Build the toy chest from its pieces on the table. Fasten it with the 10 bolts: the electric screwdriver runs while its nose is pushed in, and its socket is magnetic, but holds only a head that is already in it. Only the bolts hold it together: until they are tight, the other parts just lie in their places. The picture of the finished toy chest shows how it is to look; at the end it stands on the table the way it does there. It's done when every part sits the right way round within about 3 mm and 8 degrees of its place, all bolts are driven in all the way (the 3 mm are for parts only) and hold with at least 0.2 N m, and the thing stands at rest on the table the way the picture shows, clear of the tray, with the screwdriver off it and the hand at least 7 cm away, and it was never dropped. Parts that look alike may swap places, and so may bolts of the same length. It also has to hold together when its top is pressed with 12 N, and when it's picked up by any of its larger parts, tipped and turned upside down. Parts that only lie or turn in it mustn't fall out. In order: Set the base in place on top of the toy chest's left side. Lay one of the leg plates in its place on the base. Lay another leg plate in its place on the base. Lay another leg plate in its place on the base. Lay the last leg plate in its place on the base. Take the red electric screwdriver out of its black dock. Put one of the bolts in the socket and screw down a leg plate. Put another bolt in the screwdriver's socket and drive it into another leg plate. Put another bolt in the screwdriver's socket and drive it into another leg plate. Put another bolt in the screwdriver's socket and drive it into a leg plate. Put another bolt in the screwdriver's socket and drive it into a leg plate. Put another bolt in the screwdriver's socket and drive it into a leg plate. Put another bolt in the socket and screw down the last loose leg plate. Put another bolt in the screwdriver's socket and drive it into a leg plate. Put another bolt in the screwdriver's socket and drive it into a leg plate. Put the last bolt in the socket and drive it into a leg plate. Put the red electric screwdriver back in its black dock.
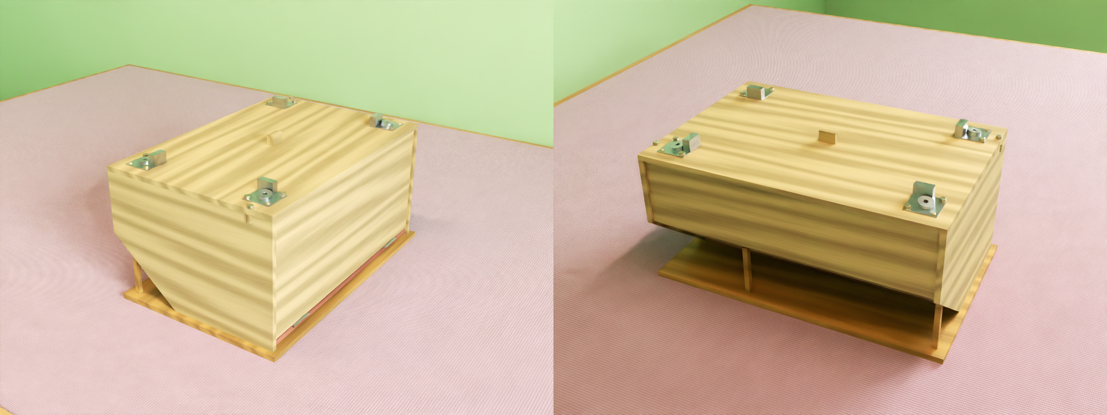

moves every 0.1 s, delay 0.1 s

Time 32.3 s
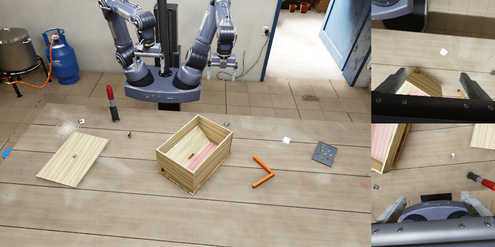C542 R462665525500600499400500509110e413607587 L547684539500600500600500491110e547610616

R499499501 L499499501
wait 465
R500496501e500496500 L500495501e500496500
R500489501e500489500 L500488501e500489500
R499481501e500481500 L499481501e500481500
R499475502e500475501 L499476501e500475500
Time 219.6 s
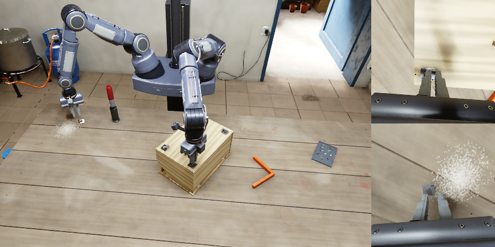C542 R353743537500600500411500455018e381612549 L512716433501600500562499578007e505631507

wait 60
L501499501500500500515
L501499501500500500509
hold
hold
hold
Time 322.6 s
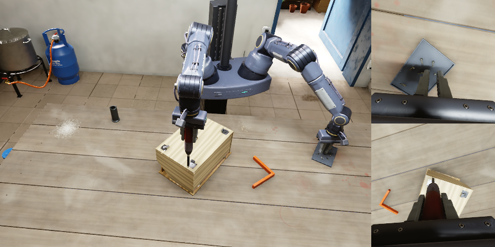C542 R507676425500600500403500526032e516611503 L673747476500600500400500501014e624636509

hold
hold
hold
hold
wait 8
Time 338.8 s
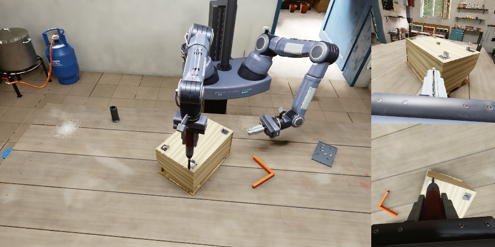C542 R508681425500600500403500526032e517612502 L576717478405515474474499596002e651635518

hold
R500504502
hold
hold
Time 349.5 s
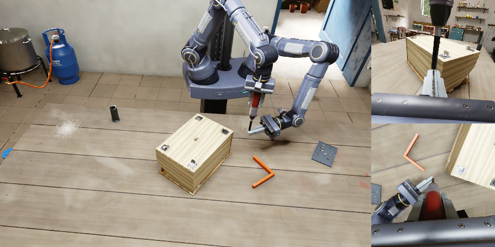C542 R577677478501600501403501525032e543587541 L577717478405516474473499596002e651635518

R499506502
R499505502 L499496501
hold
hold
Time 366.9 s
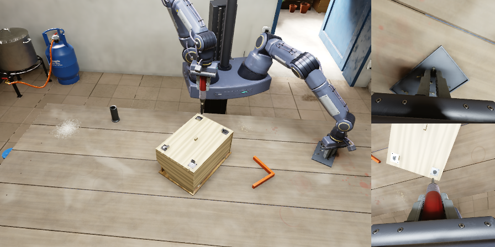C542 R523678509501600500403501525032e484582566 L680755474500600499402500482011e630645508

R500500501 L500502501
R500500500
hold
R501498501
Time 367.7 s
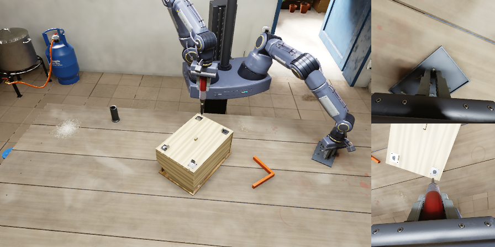C542 R524678509501600500403501525032e484582566 L680755474500600499402500482011e630646508

R498499501
R498499500
R500498499
R501498499
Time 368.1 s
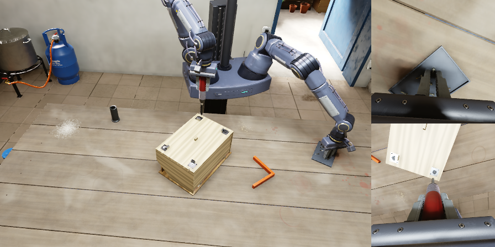C542 R523679509502600500403502525032e484582566 L680755474500600499402500482011e630646508

R501499501500500501500
hold
R500499502
hold
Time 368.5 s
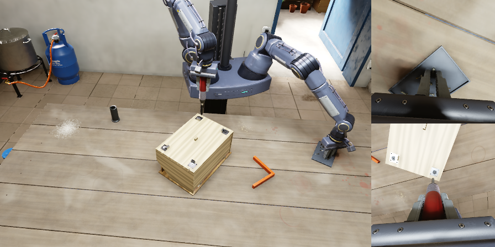C542 R523679509501600501403501525032e485581566 L680755474500600499402500482011e630646508

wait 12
R500499502 L500500501500500500490
R500501502
R500502501
R499503501
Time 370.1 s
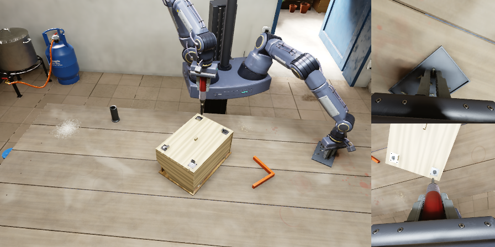C542 R523679509501600500403501525032e485581566 L680755474500600499402500482010e630646508

R500503501
R500504501
R500504501 L499497501
R499504502 L499492501
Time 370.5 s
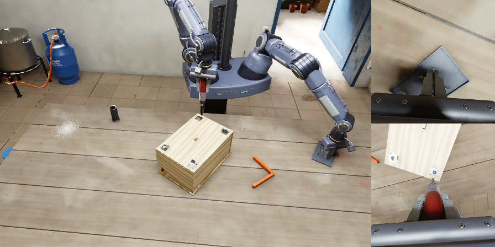C542 R523680509501600501403501525032e487581565 L680755474500600499402500482002e630646508

R499504502 L496484500500502502500
L490478500499504504500
L478478501497509508500e497478505
L462480502495515513500
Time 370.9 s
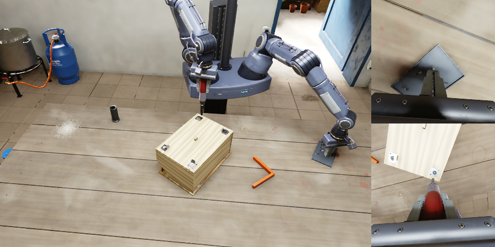C542 R524681509501600501403500525032e488581565 L678750474497600499401497484002e630641508

R499503502 L452484502493519517500
L448485502491520518500
L446485503489521519500
R499503502 L446485503488520519500
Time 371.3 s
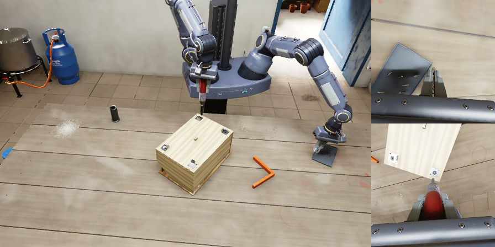C542 R523681509501600501403501525032e488580565 L660743475475597492404476511002e632630512

L446485503486519518500
R500503502 L447485503485519517500
L448484503483518517500
R500503502 L447484503482517517500
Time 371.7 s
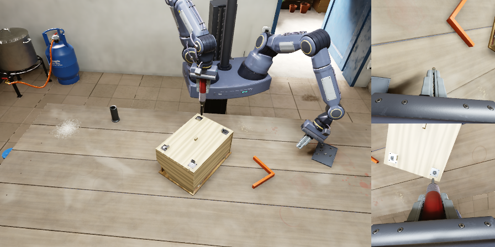C542 R523681509501600501403501525032e488580565 L637737475449585486420459543002e638623517

R499504502 L448483503481516517500e514501506
L448483503480515517500
L448483503478514516500
L448482503477512516500
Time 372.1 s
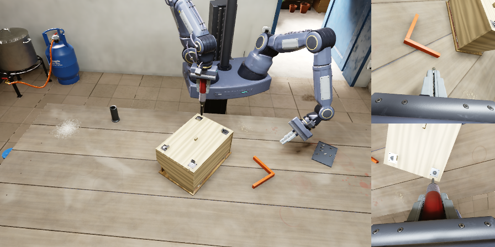C542 R523681509501600501403501525032e488581565 L615731476427565480444458571002e644623520

L448482503477511516500
R499504502 L449482503476510515500
L452482504476508514500e507519494
L457483503478506513500
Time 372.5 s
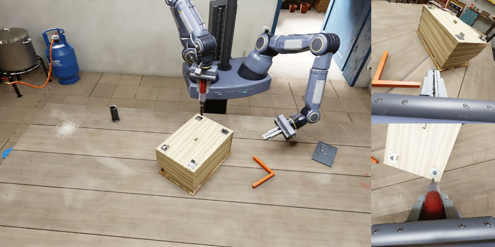C542 R523681509501600501403501525032e488581565 L593723477411539476465476591002e650628521

R499504502 L462486503481504511500
L475491503487502508500
R500504502 L486494503492501505500
L494497501496501502500
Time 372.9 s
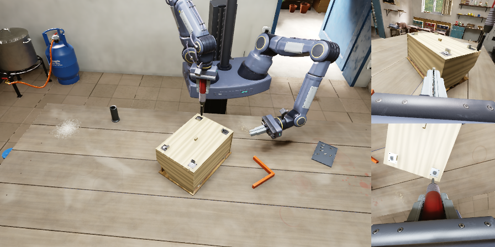C542 R523682509501600501403501525032e489580565 L578718478405518474473497596002e652635518

R499505502
hold
hold
hold
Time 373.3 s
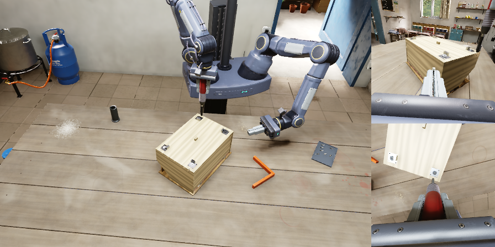C542 R523682509501600501403501525032e489580565 L576717478405515474474500597002e652636518

hold
hold
hold
hold
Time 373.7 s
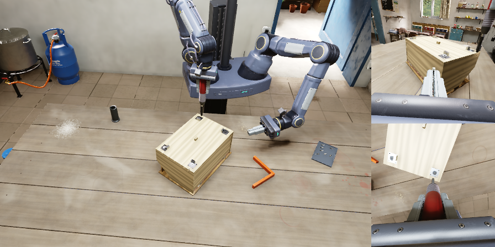C542 R523682509501600501403501525032e489580565 L576717478405515474474500597002e652636518

hold
hold
hold
hold
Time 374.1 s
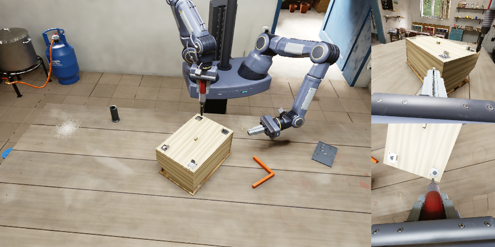C542 R523682509501600501403501525032e489580565 L577717478405515474474499597002e652636518

hold
hold
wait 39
R500502502
R500497502
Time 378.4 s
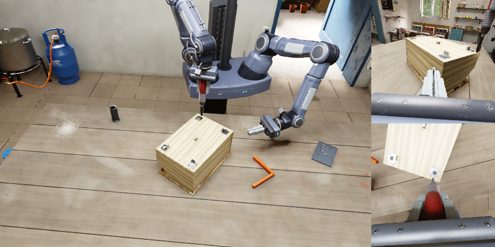C542 R523682509501600501403501525032e489580565 L576717478405515474474499597002e652636518

R501490501
R505482499 L500499501
R512476494
R524476487
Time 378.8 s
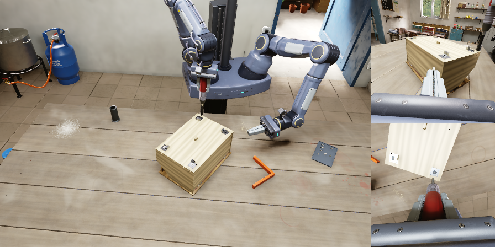C542 R524678508501600501403500525032e486581565 L576717478405515474474499597002e652636518

R534479481
R540482479e554490489
R542483477
R542485477
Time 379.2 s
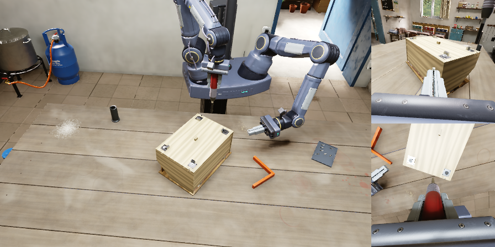C542 R537670501501600501403500525032e501578562 L577717478405515474474499597002e652636518

R542488476
R542492476
R544495475
R544498476
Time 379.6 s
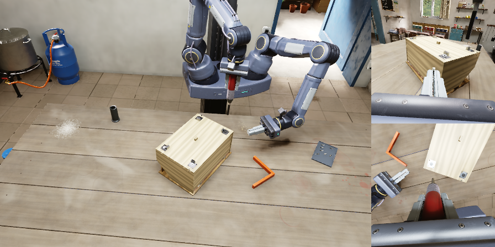C542 R555665491500600501403500525032e521578556 L577717478405515474474499597002e652636518

R540501477
R536502479
R528503484500501500500
R516505491
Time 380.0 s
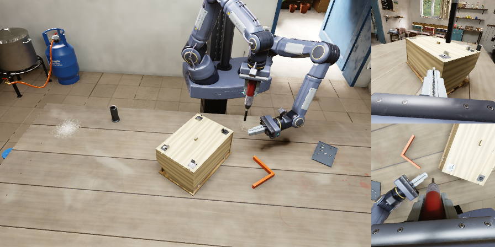C542 R572665481500600501403500525032e537583547 L577717478405515474474499597002e652636518

R505506497
R499503500
hold
hold
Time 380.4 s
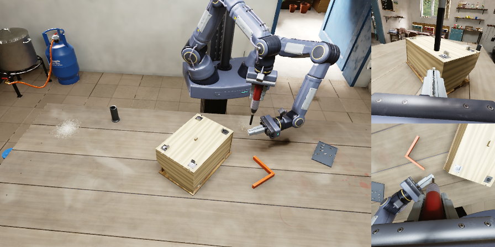C542 R577668478500600501403500526032e542586544 L577717478405515474474499597002e652636518

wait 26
R499501501
R499505501
R500511501
R500514500
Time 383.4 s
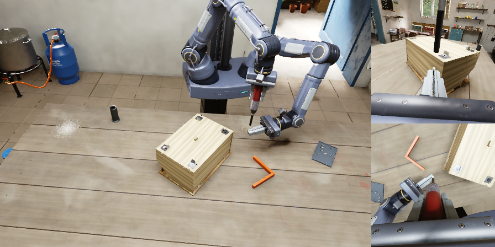C542 R577669478500600501403500526032e542586544 L577717478405515474474499597002e652636518

R500513500
R500509501
R500506501
R499503501
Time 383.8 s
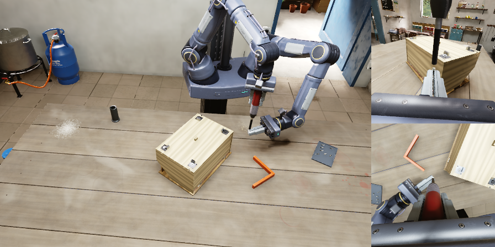C542 R577675478500600501403500526032e544587542 L577717478405515474474499597002e652636518

R499501501
hold
R499499501
hold
hold
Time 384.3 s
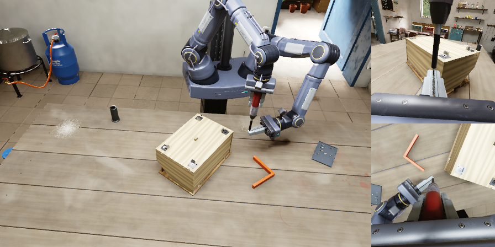C542 R577676478500600501403500526032e544587542 L577717478405515474474499597002e652636518

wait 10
R499500501
R499501501
R499503501
R499503502e505502500
R499504502
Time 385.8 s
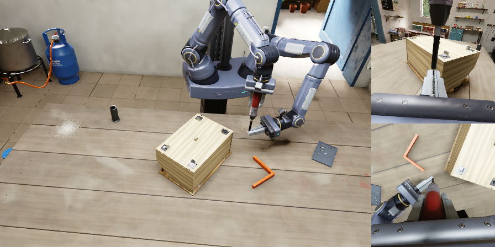C542 R577677478500600501403500526032e544587542 L577718478405516474474499597002e652636518

R499505502
R499506501
R498505501
hold
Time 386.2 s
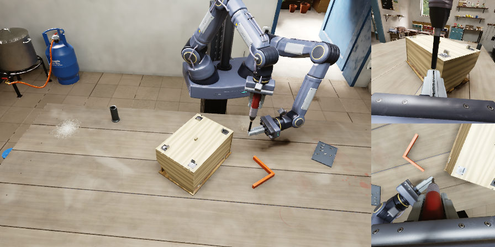C542 R577678478500600501403500526032e545588542 L577718478405516474474499597002e652636518

L499496501
hold
R499501501
R499499501
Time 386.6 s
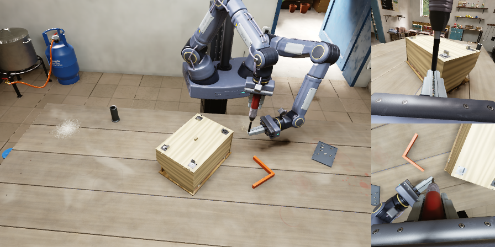C542 R577679478500600501403500525032e545588542 L577718478405516475474499597002e652636518

R499498501
R499497501
hold
hold
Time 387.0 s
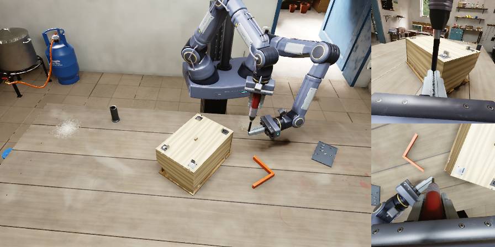C542 R577678478500600501403500526032e545588542 L577717478405516474474499597001e652636518

hold
hold
hold
hold
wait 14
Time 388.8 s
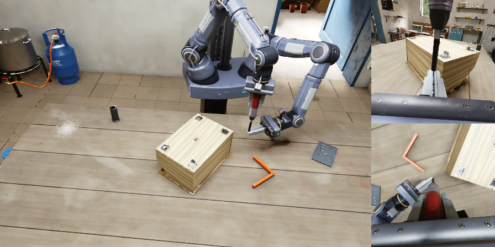C542 R577678478500600501403500526032e545588542 L577717478405516474474499597001e652636518

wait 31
L499499501500500500514
L499499501500500500513
R500499501
hold
hold
hold
R499497501 L501500501
R498492501 L506500503
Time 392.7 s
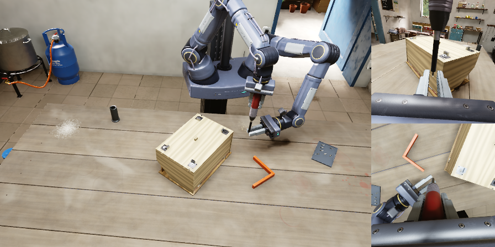C542 R577678478500600501403500526032e545588542 L577717478405515474474499597014e652636518

R494487500 L513501505
R483485497 L522502507
R471487493 L527503507500500499500
R459490490 L524503504501500496500
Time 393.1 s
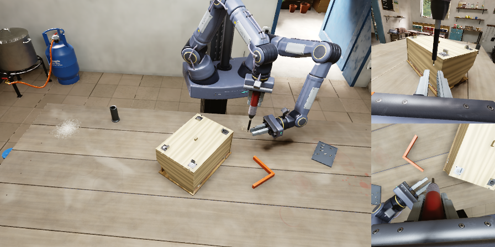C542 R574674477500600501403500526032e543586542 L582718479405515474474499597014e655636519

R453492489 L522505502503500492500
R450493487 L530510501506500487500
R451493487 L542514500507499482500
R451494487 L552516500508499479500e490476506
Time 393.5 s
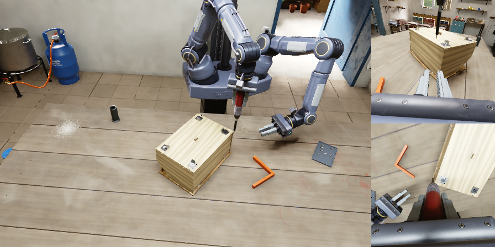C542 R556671472500600501403500526032e533584541 L594721481407527475474498596014e656631522

R452494487499499500500 L554516501509498477503
R450496487 L557517501510498476500
R451497488e486501491 L556516501509498477500
R451498488 L557516500509498477500
